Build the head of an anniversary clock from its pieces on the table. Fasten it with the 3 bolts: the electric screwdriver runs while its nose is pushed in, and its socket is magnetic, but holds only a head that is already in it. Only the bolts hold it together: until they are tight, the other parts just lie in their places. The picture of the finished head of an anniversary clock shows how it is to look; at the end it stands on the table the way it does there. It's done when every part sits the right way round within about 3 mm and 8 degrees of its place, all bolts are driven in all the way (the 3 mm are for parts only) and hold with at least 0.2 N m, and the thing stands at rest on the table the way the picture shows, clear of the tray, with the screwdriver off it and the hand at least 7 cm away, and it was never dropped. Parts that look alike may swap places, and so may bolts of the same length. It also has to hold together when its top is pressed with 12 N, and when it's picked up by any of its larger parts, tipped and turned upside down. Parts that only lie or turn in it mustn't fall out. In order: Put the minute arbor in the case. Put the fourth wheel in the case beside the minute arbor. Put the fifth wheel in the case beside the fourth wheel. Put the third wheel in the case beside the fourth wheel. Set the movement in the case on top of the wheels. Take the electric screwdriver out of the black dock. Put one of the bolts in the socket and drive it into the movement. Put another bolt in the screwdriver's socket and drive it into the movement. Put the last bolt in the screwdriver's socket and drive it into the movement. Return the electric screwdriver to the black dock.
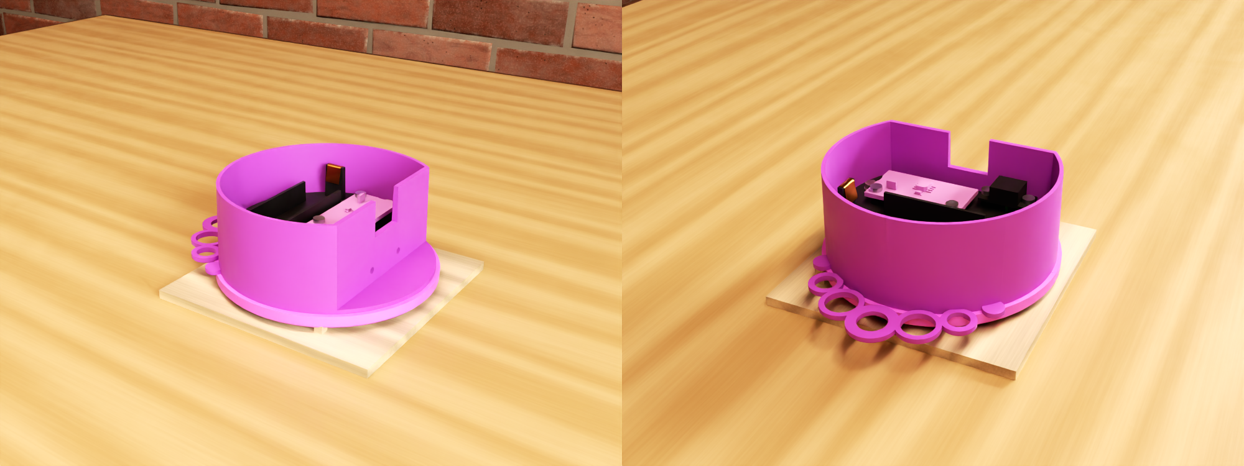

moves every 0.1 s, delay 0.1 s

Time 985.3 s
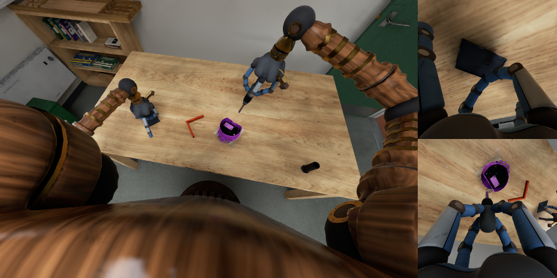C565 R553624373481598503413482546030t500476678i524500678m500526678r475500678e645578305 L400695380500600500597500524000t500508662i636500666m501492662r365500666e355622286

Rt501519489 L509473500499509496500e495488509
Rt501519489 L512465500500512495500
Rt501519489 L516459501500516493500e493483513
Rt501519489 L520457501500519492500m499501499
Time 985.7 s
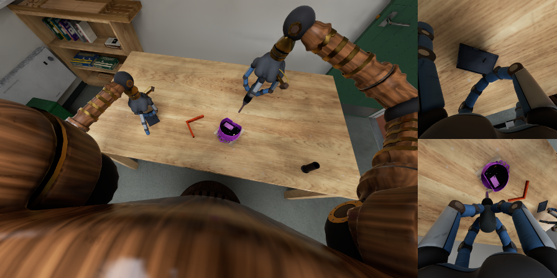C565 R553624373481598503413482546030t500476678i524500678m500526678r475500678e645578305 L405682380507600499599494508000t500508662i636500666m501492662r365500666e352616289

Rt501519489 L524459502500520491500
Rt501519489 L528465502501520490500e500487517
Rt501519489 L533474503502520490500
Rt501519489r528509484 L537481503502520490500
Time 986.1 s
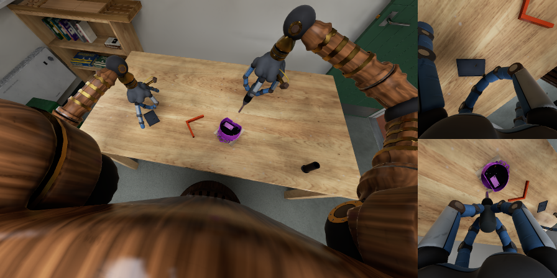C565 R553624373481598503413482546030t500476678i524500678m500526678r475500678e645578305 L416666381519598497596481478000t500508662i636500666m500492662r365500666e351610295

Rt501519489 L543489503503520490500
Rt501519489 L547495503504519490500e514507520
Rt501519489 L549498503505519490500
Rt501519489 L549499503506519490500
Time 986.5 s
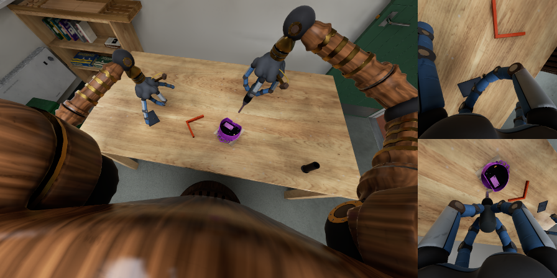C565 R553624373481598503413482546030t500476678i524500678m500526678r474500678e645578305 L435662383531595494581470450000t500508662i636500666m500492662r365500666e357613303

Rt501519489 L549499503506519490500e519511519
Rt501519489 L549499504507519489500
Rt501519489 L549500504507518489500e520511519
Rt501519489 L549500505508517489500m500501500
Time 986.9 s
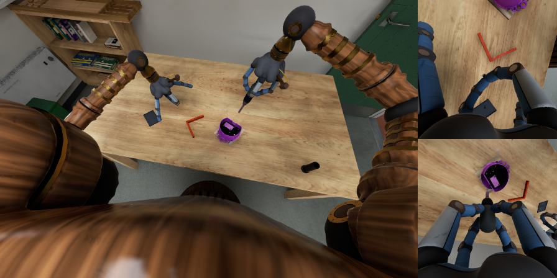C565 R553624372481598503413482546030t500476678i524500678m500526678r474500678e644578305 L457662385544590491557465426000t500508662i636500666m500492662r365500666e365618311

R502499499501500502500t501519489 L549499505509517489500
R505501501501500505500t501519489 L549499504509517489500e524510517
R511503502501500510500t501519489 L549500503510517489500
R516504504503500515500t501519489r528509483 L549501503511516489500
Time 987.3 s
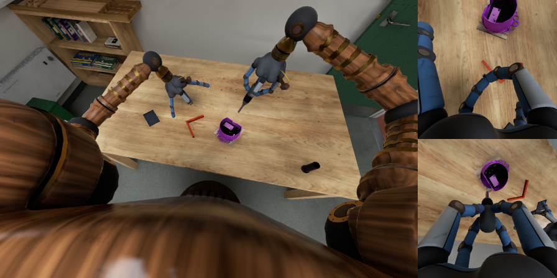C565 R554625373478597503414479545030t500476678i524500678m500526678r474500678e646580303 L476662387553584489534467412000t500508662i636500666m500492663r365500666e372621316

R522505507504500521500t501519489 L549502503511516489500e526512514
R527506509505500526500t501519489 L548504504511516489500m501501499
R528507510506501528500t501519489 L545507504512514489500
R525509510506501527500t501519489e495551463 L543510503512513489500e526514508
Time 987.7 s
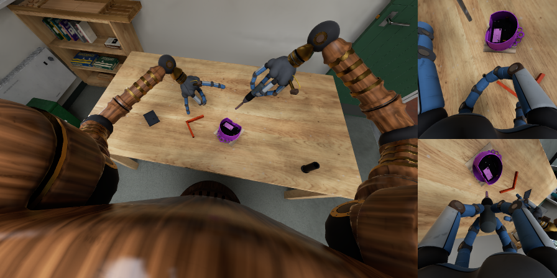C565 R562628377446583509427448543030t500476678i524500678m500526678r474500678e650604282 L499664390564575486502481402000t500508662i636500666m500492663r365500666e386628323

R517509509505500523500t501519489 L536511503511511490500
R509510508503500518500t501519489 L528512503509509492500
R499510506502500512500t501519489 L519510502507506494500
R492509504501500507500t501519489 L511506501504503496500
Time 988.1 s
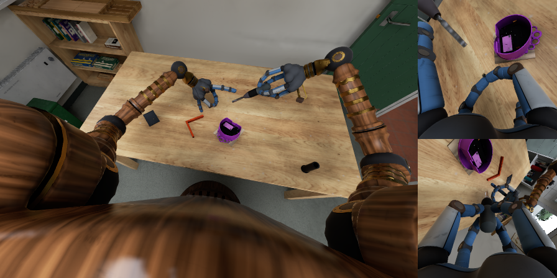C565 R568632382422562513447425540030t500476678i524500678m500526678r474500678e645619274 L514668391572568485484496401000t500508662i636500666m500492662r365500666e394632325

R487509502t501519489 L505502500502501498500
R485509502501501500500t501519489 L501500499m500501499
R486508501501501500500t501519489e495504504
R488506500t501519489
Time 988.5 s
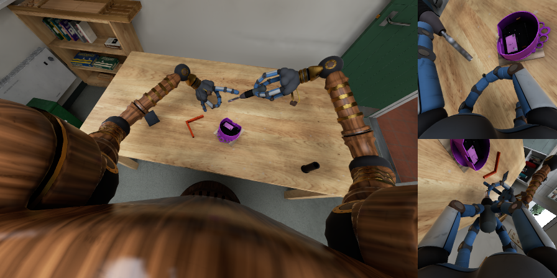C565 R563636384420559514450423539030t500476678i524500678m500526678r474500678e642622275 L517670391573567486482499402000t500508662i636500666m500492662r365500666e395633325

R492503500t501519489
R494502500t501519489
Rt501519489
Rt501519489
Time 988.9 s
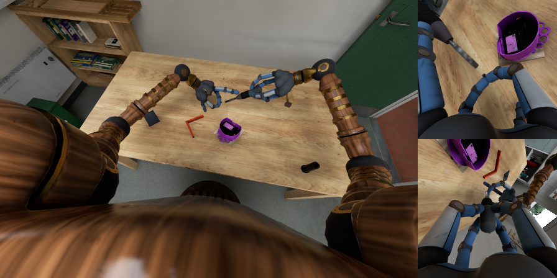C565 R560638384420559514450423539030t500476678i524500678m500526678r474500678e641623276 L517670391573567486482499402000t500508662i636500666m500492662r365500666e395633325

R500498498t501519489
Rt501519489
Rt501519489
Rt501519489
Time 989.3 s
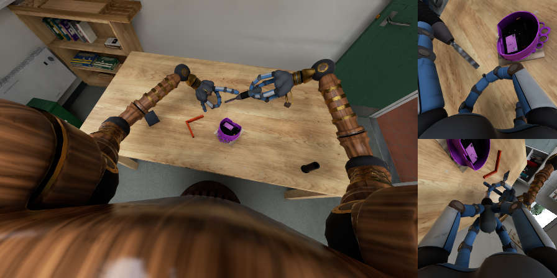C565 R560638384420559515450423539030t500476678i524500678m500526678r474500678e642623275 L517670391573567486482499402000t500508662i636500666m500492662r365500666e395633325

Rt501519489r529509483
Rt501519489
Rt501519489
Rt501519489
Rt501519489
Rt501519489
Rt501519490
Rt501519490
Rt501519489
Rt501519489
Rt501519489 Lm499501499
Rt501519489
Rt501519489
Rt501519489
Rt501519490
Rt501519490
Rt501519489
Rt501519489i468496480
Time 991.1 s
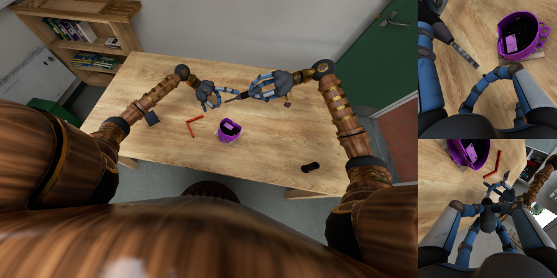C565 R560638384420559515450423539030t500476678i524500678m500526678r474500678e642623275 L517670391573567486482499402000t500508662i636500666m500492662r365500666e395633325

Rt501519489
Rt501519490
Rt501519490
Rt501519489m496469480
Rt501519489
Rt501519489
Rt501519489 Lm500501500
Rt501519489
Rt501519489
Rt501519490
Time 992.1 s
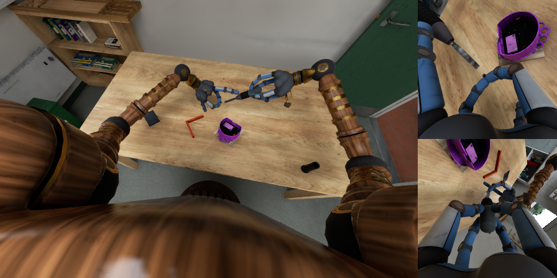C565 R560638384420559515450423539030t500476678i524500678m500526678r474500678e642623275 L517670391573567486482499402000t500508662i636500666m500492663r365500666e395633325

Rt501519490r529508483
Rt501519489 Lm501502499
Rt501519489
Rt501519489
Rt501519489
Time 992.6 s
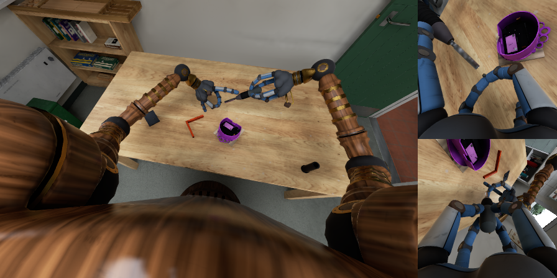C565 R560638384420559515450423539030t500476678i524500678m500526678r474500678e642623275 L517670391573567486482499402000t500508662i636500666m500492663r365500666e395633325

Rt501519489 Lm500501499
Rt501519489
Rt501519489
Rt501519489
Rt501519489 L500499499
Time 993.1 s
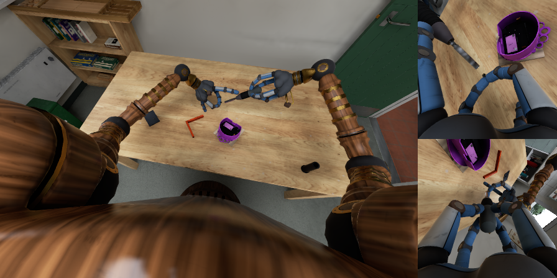C565 R560638384420559515450423539030t500476678i524500678m500526678r474500678e642623275 L517670391573567486482499402000t500508662i636500666m500492663r365500666e395633325

Rt501519489 L502499499
Rt501519489i469496480 L505499498
Rt501519489 L507499498
Rt501519489 L508499498
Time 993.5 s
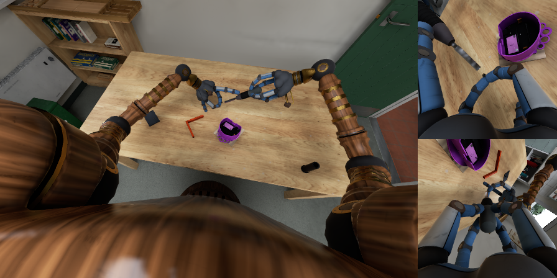C565 R560638384420559515450423539030t500476678i524500678m500526678r474500678e642623275 L519670391573567486482499402000t500508662i636500666m500492663r365500666e396633325

Rt501519489 L508499498e504497506
Rt501519489 L506499498
Rt501519489
Rt501519489 L501499499
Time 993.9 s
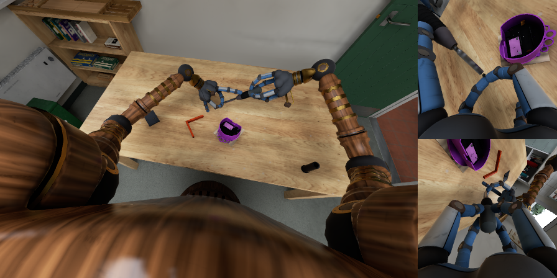C565 R560638384420559515450423539030t500476678i524500678m500526678r474500678e642623275 L522670391573567486482499402000t500508662i636500665m500492663r365500666e397632327

Rt501519489m497469480 L500499499
Rt501519489
Rt501519489
Rt501519489
Rt501519489
Rt501519489
Rt501519489
Rt501519489
Rt501519489 Lm499502499
Rt501519489
Rt501519489
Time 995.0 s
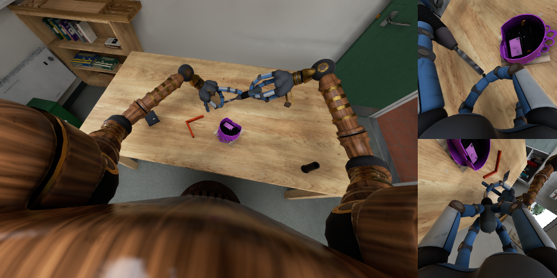C565 R560638384420559515450423539030t500476678i524500678m500526678r474500678e642623275 L522669391573567486482499402000t500508662i636500665m500492663r365500666e397633326

Rt501519489
Rt501519489
Rt501519489
Rt501519489
Rt501519489 Lm500502499
Rt501519489i469497480
Rt501519489
Rt501519489
Rt501519489 L500500499
Rt501519489 L501501498
R499499499t501519489 L502501498500500500500
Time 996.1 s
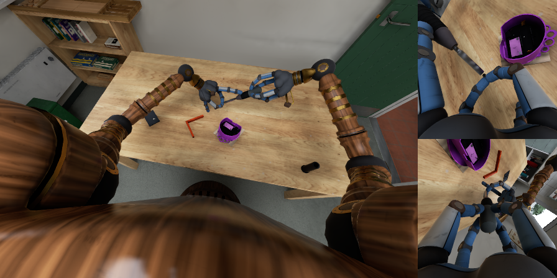C565 R560638384420559515450423539030t500476678i524500678m500526678r474500678e642623275 L522670391573566486482499402000t500508663i636500665m500492663r365500666e398633326

Rt501519489 L503499498
Rt501519489r529508482 L503498498
Rt501519489 L502497498
Rt501519489 L502497498m501502498
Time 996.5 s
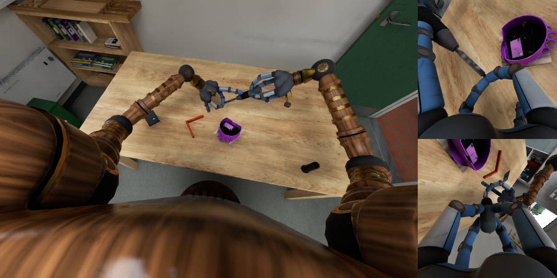C565 R560639384420559515450423539030t500476678i524500678m500526678r474500678e642623275 L523669391574566486482499402000t500508663i636500665m499492663r365500666e398633326

Rt501519489 L503497499
R499498499505496500500t501519489 L502498499
R499498499513489499500t501519489
R499498499518485498500t501518490
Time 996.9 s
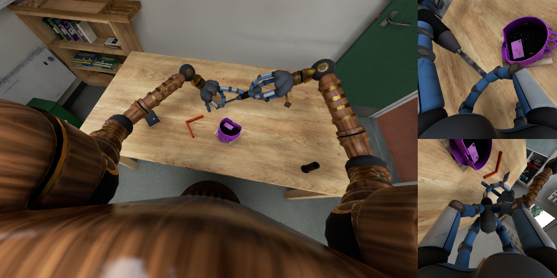C565 R560639384420559513446420528030t500476678i524500678m500526678r474500678e641623276 L524669390574566486482499402000t500508663i636500665m500492663r365500666e398633327

R499498499520484497500t501518490e498499504
R499498499520485497500t501518490 Lm500502499
R499498499519486497500t501518490
R499498499508494499500t501518490
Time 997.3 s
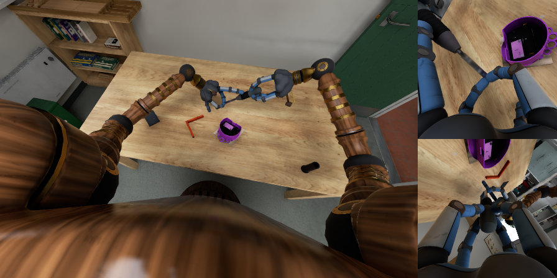C565 R560639384420559513440420496030t500476678i524500678m500526678r474500678e640624277 L524669390574566486482499402000t500509663i637501665m500492663r365500666e398633327

R499498499493506502500t501518490
R499498498483513504500t501518490
R499498498481515505500t501518490e502497500
R500498498481515505500t501518490
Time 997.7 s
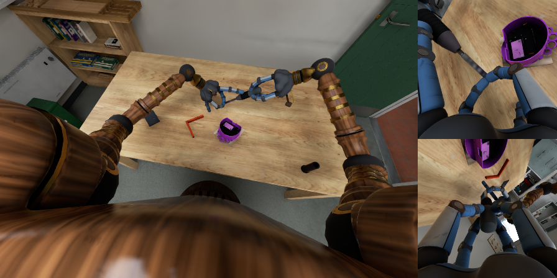C565 R560639384420559513443419515030t500476678i524500678m500526678r475500678e641624276 L524669391574566486482499402000t500509663i637499665m500492663r365500666e398633327

R500498498482515504500t501518490r529507483
R499498499482515504500t501518490
R499498499481515504500t501518490
R499498499481515504500t501518490
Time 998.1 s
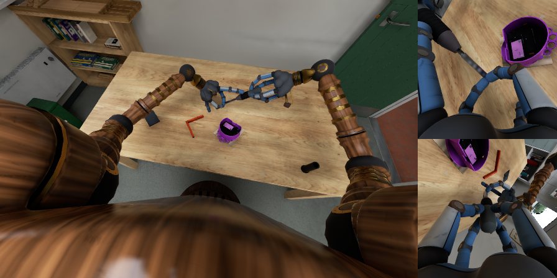C565 R560639384421559515454426550030t500476678i524500678m500526678r475500678e642623275 L524669391574566486482499402000t500508663i637499665m500492663r365500666e399633327

R499498499481515504500t501518490e503496501
R499498499481515504500t501518490
R500497499482515504500t501518490
R500498499493506503500t501518490
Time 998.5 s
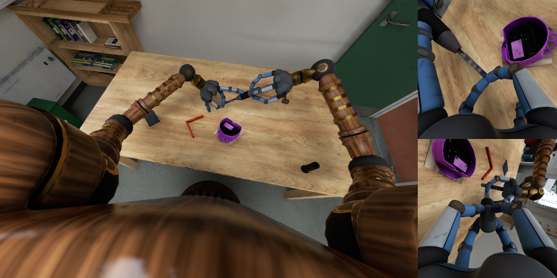C565 R560639384421559516473443578030t500476678i524500678m500526678r475500678e643621275 L524669391574566486482499402000t500508663i637499665m500492663r365500666e398633327

R499498499508494500500t501518490
R499498499517487498500t501518490e497501503 L499500499
R499498499520484497500t501518490 L498500499
R500498499520484497500t501518490 L497501499
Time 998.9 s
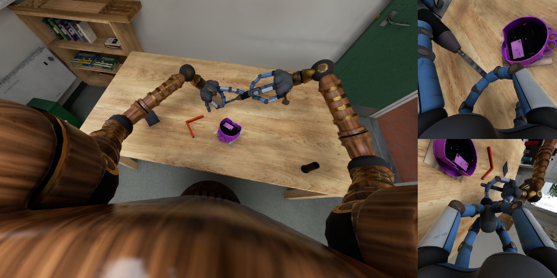C565 R560639384421559515463433564030t500476678i524500678m500526678r474500678e642622275 L524669390574566486482499402000t500508663i637500665m500492663r365500666e398633327

R500499499519486498500t501518490 L497502500
R499498499514490499500t501518490m497468480 L496503500
R499498498t501518490 L495504500m500502498
R500498498501499500500t501518490 L494505500
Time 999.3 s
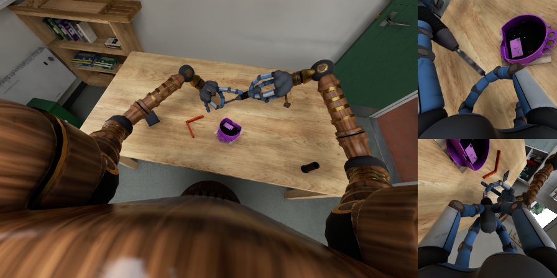C565 R559639384420559514450423539030t500476678i524500678m500526678r475500678e641624275 L522671391573566486482499402000t500508663i638500664m500492663r365500666e398633326

R500498499t501518490 L493505500
Rt501518490i469498481 L493504500
Rt501518490 L494505500
Rt501518490 L496503500
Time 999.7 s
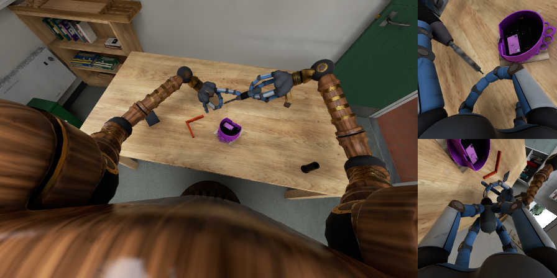C565 R560639384420559514450423539030t500476678i524500678m500526678r475500678e641624276 L519673391574566486482499402000t500508662i637500664m500493662r365500666e397634324

Rt501518490m497468479
Rt501518490i469498480
Rt501518490
Rt501518490
Rt501518490r529506483
Rt501518490
Rt501518490
Rt501518490
Rt501518490
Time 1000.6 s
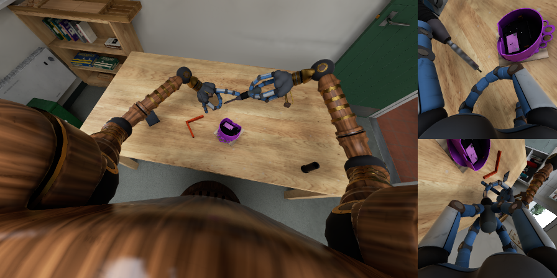C565 R560639384420559514450423539030t500476678i524500678m500526678r475500678e641624276 L519673392573566486482499402000t500508662i637500665m500493662r365500666e397634324

Rt501518490
Rt501518490
Rt501518490
Rt501518490
Rt501518490
Rt501518490
Rt501518490
Rt501518490
Rt501518490
Rt501518490
Rt501518490
Rt501518490
Rt501518490
Rt501518491 Li499500501r499500499
Rt501518491 Lt500504500i503500498m500497500r495500496
Rt501518490 Lt500508501i505500496m500492501r491500493
Rt501518490 Lt500509501i505500496m500490501r491500492
Rt501518490 Li507500494r494500495
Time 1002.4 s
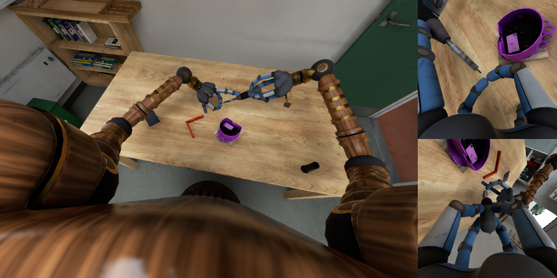C565 R560639384420559514450423539030t500476678i524500678m500526678r474500678e641624276 L519673392573566486482499402006t500514663i641500662m500488662r358500661e397634324

Rt501518490 Li505500496
Rt501518490
Rt501518490
Rt501518490
Rt501518490
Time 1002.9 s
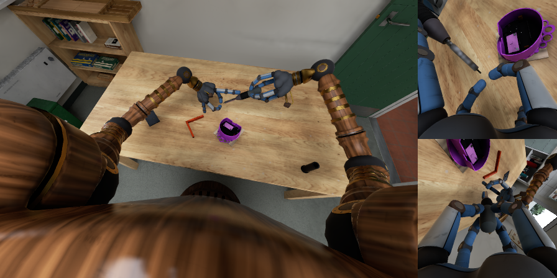C565 R560639384420559514450423539030t500476678i524500678m500526678r474500678e641624276 L519673392573567486482499402015t500518663i646500657m500482663r354500657e397634325

Rt501518490
Rt501518490
Rt501518490
Rt501518490i469499481
Rt501518490
Rt501518490
Rt501518490
Rt501518490
Rt501518490
Rt501518490
Rt501518490
Rt501518490
Rt501518490
Rt501518490
Rt501518490
Rt501518490
Rt501518490
Rt501518490
Rt501518490r529505483
Rt501518490
Rt501518490m498468479
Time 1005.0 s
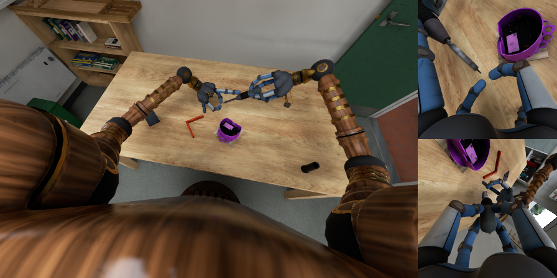C565 R560639384420559514450423539030t500476678i524500678m500526678r474500678e641624276 L519673392573567486482499402015t500518663i646500657m500482663r354500657e397634325

Rt501518490r529506483
Rt501518490
Rt501518490
Rt501518490
Rt501518490
Rt501518490
Rt501518490
Rt501518490
Rt501518490
Rt501518490
Rt501518490
Rt501518490
Rt501518490
Rt501519490
Rt501519490
Rt501518490
Rt501518490i469498481
Rt501519490
Rt501519490
Rt501519489
Rt501519489
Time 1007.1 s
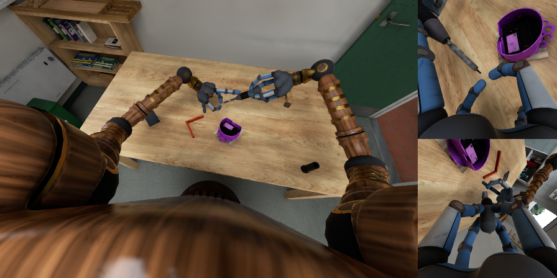C565 R560639384420559514450423539030t500476678i524500678m500526678r474500678e641624276 L519673392573567486482499402015t500518663i646500657m500482663r354500657e397634325

Rt501519489
Rt501518490
Rt501518490
Rt501518490
Rt501519490
Rt501519490
Rt501519490
Rt501519489
Rt501519489
Rt501519489
Rt501519490
